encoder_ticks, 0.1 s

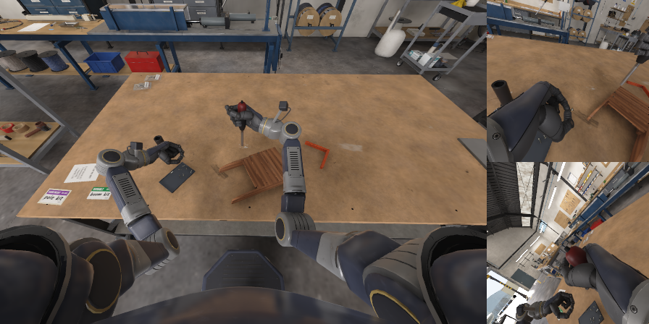R joints -22 33 24 74 74 -68 13, 563 69 326, -23 97 4, 97 23 5, 0, tips 35 66 101, 20 38 68, 6 37 68, -10 32 64, -21 31 61. L joints 23 21 13 86 52 -92 -9, 504 246 158, 0 -74 -67, -100 0 1, 0, tips 18 -41 106, 19 -53 108, 7 -45 62, -10 -43 56, -22 -41 51. Torso joints 608. Base. Head 0 55. Camera 106 1 698, 57 0 -82, 0 -100 0
1793,2422,2322,2893,2894,1279,2197,0,35,66,101,20,38,68,6,37,68,-10,32,64,-21,31,61,2312,2287,2194,3031,2639,1003,1940,0,18,-41,106,19,-53,108,7,-45,62,-10,-43,56,-22,-41,51,608,0,0,2048,2047,2673

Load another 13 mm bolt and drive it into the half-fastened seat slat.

1735,2416,2298,2949,2855,1342,2262,0,33,71,98,21,46,55,5,43,57,-10,41,54,-21,40,48,2300,2279,2216,2985,2722,1015,1951,0,18,-45,104,20,-50,106,7,-45,63,-10,-43,55,-21,-41,51,608,0,0,2048,2047,2673
